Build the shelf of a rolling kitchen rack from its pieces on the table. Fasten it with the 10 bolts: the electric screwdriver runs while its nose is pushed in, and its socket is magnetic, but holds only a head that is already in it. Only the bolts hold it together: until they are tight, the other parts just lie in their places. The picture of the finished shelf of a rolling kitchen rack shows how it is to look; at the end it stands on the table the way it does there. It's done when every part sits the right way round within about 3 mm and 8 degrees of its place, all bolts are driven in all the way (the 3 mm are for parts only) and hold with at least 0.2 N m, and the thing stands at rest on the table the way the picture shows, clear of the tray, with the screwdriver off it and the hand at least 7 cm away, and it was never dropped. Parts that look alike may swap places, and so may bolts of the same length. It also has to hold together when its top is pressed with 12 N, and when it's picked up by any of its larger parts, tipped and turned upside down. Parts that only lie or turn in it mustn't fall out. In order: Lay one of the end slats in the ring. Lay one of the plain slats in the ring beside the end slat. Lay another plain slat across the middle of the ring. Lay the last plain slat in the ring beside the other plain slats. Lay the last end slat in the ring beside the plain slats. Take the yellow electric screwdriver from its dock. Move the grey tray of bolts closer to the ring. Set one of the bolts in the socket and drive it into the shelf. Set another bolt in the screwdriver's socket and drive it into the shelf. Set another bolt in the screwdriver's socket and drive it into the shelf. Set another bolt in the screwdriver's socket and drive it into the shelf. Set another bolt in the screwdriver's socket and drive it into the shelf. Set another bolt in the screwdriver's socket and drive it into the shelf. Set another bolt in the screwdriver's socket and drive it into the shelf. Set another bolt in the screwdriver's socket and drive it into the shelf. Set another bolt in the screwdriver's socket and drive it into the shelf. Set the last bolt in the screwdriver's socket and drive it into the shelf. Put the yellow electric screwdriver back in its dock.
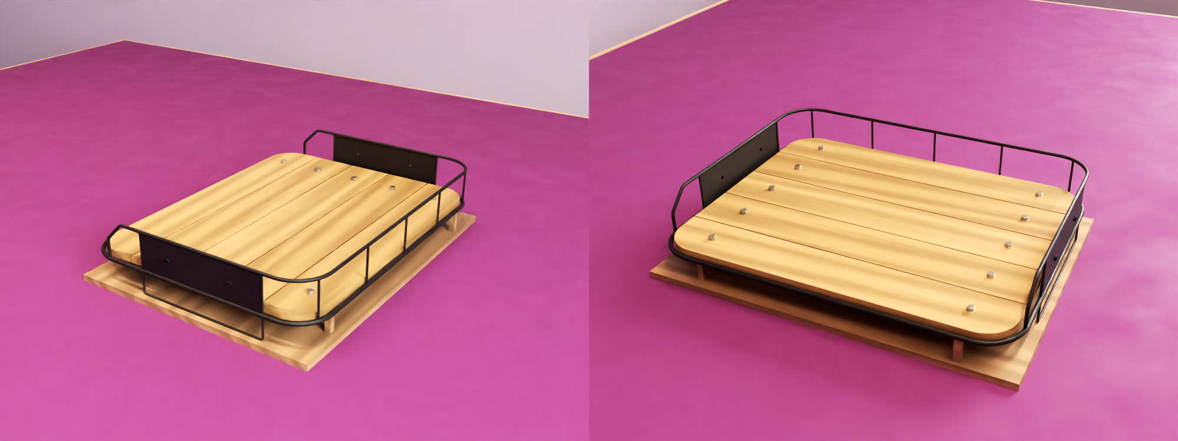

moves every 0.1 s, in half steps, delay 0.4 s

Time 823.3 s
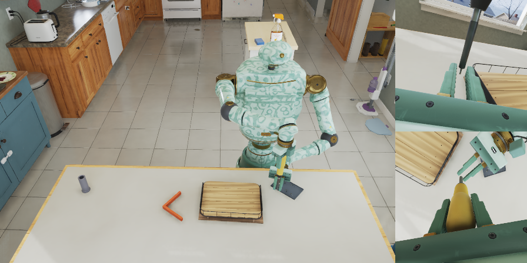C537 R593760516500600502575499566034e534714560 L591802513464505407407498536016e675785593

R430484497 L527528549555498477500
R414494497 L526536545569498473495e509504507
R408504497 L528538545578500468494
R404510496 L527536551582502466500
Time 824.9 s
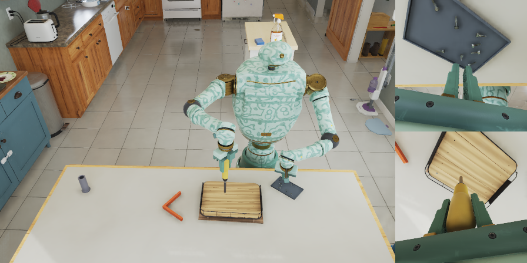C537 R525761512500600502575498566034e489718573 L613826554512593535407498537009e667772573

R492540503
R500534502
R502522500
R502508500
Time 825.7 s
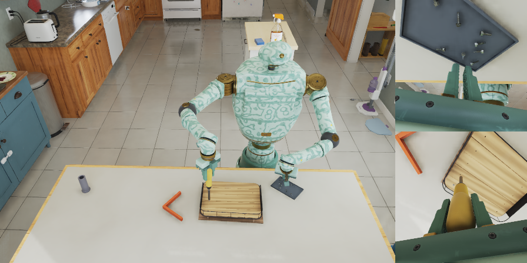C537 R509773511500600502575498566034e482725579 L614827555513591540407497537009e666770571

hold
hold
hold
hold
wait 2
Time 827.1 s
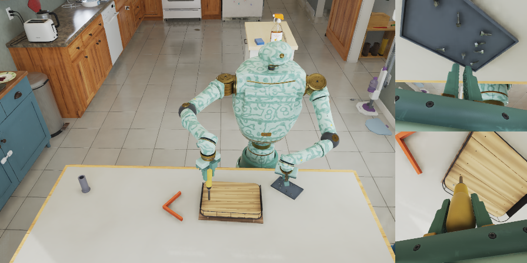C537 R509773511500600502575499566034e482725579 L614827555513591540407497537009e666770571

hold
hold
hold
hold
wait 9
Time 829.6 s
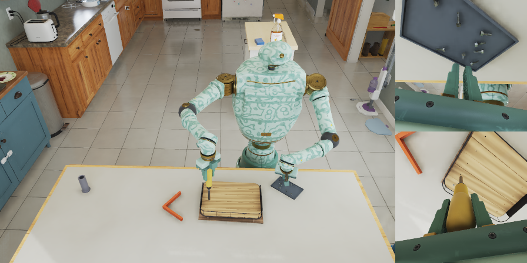C537 R509773511500600502575499566034e482725579 L614827555513591540407497537009e666770571

hold
hold
hold
hold
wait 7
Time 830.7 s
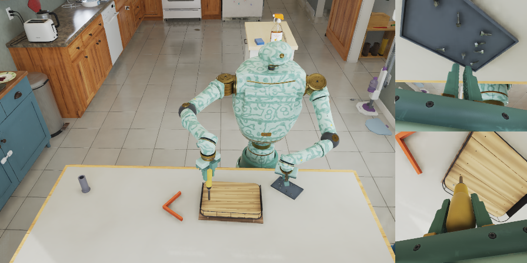C537 R509773511500600502575499566034e482725579 L614827555513591540407497537009e666770571

hold
hold
hold
hold
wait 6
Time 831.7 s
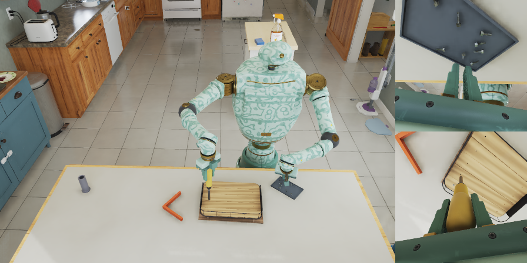C537 R509773511500600502575499566034e482725579 L614827555513591540407497537009e666770571

hold
hold
hold
hold
hold
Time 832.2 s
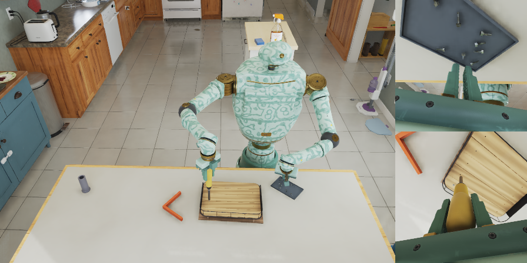C537 R509773511500600502575499566034e482725579 L614827555513591540407497537009e666770571

hold
hold
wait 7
R500498502
R500504502
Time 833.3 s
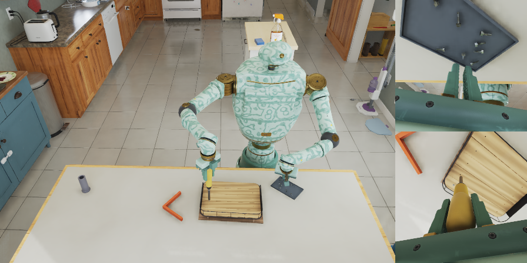C537 R509773511500600502575499566034e482725579 L614827555513591540407497537009e666770571

R500508502
R500510500
R500510500
R498508502
R498508502
R498510502
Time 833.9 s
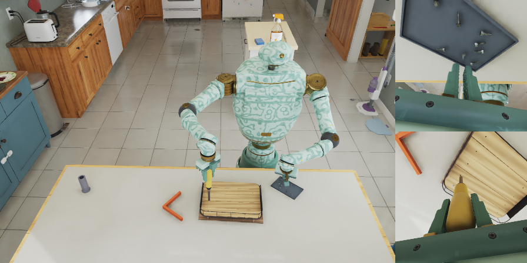C537 R509774512500600502575499566034e482726579 L614827555513591540407497537009e666770571

R500510502
R500510502
R500510502
R498510502
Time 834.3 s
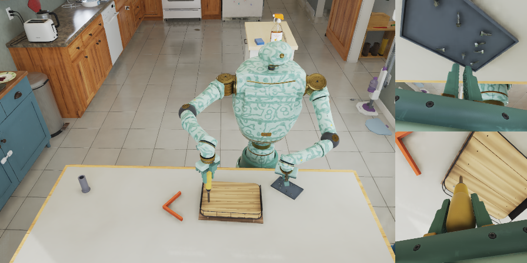C537 R508777511500600502575499566034e482728579 L614827555513591540407497537009e666770571

R498510502
R498512502
L500500500
hold
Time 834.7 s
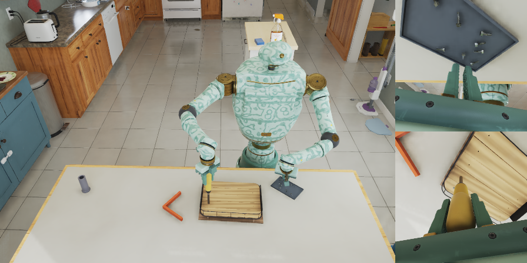C537 R508780511500600502575499566034e482729579 L614827555513591540407497537009e666770571

R498508500
hold
hold
hold
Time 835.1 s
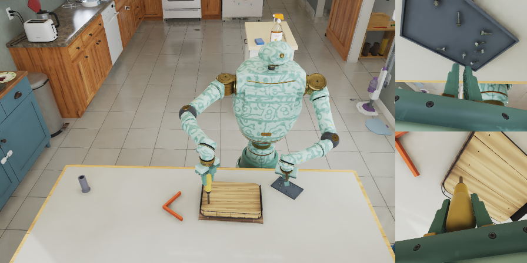C537 R508781511500600502575498566034e482730579 L614827556513591540407497537009e666770571

hold
R500508502e500514502
hold
R498510502
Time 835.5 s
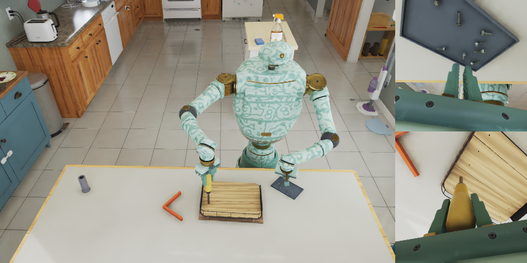C537 R508781511500600502575498566034e482730579 L614827556513591540407497537009e666770571

hold
hold
L500500500502500500500
R498510500 L500500500502498500500
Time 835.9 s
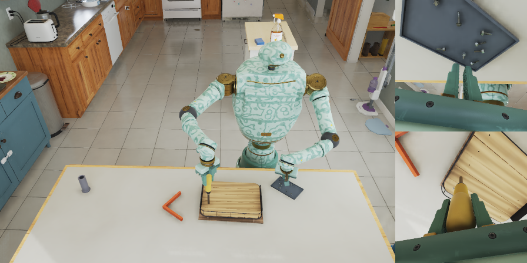C537 R508781511500600502575499566034e482731579 L614827556513591540407497537009e666770571

L498504500500492500500
L498510502500484500500
R498510502 L498516504502480500500
L500518502502480500500
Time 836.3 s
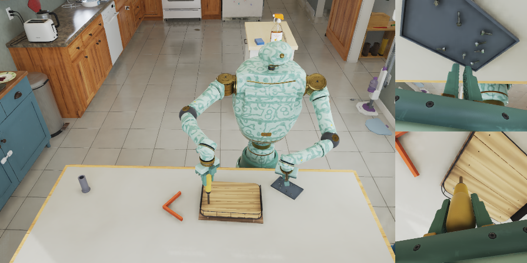C537 R508781511500600502575498566034e482731579 L614827556513590541407497537009e666770571

L500518502500486500500
L498512500500494500503
L498506500500500500503
R498510502 L500502500500500500496
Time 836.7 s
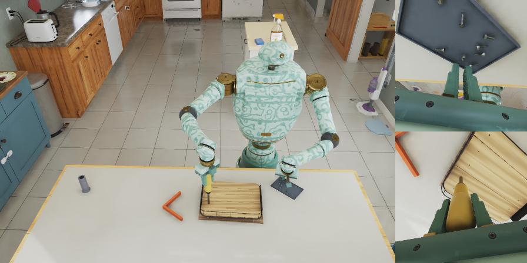C537 R508781511500600502575498566034e482731579 L614829556509590542404497527009e666771572

hold
R498510500 L500500500498500500500
L498500496488500503500
L497502492477500506500
